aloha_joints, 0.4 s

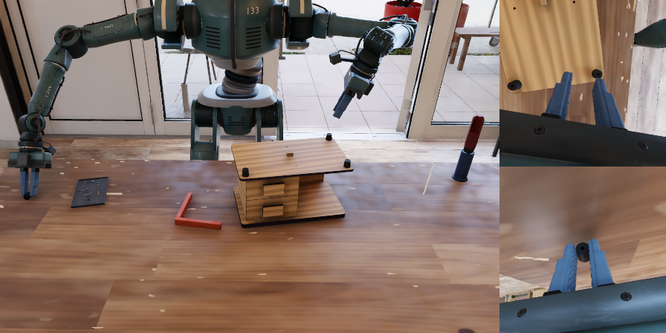R joints 50 78 -91 66 -52 18 141, 450 -612 24, 57 -1 -82, 1 100 0, 16. L joints 81 75 -74 107 -69 89 -67, 399 303 277, -6 -37 -93, -99 17 0, 26. Torso joints 424. Base. Camera 1469 74 753, -85 -1 -53, -2 100 0
[1.418, 1.302, -1.295, 1.867, -1.211, 1.556, -1.162, 0.24, 0.878, 1.364, -1.595, 1.154, -0.906, 0.321, 2.464, 0.15, 0.424, 0.000, 0.000, 0.000]

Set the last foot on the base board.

[1.418, 1.302, -1.294, 1.867, -1.211, 1.556, -1.162, 0.24, 1.014, 1.389, -1.545, 1.223, -1.068, 0.706, 2.241, 0.00, 0.424, 0.000, 0.000, 0.000]
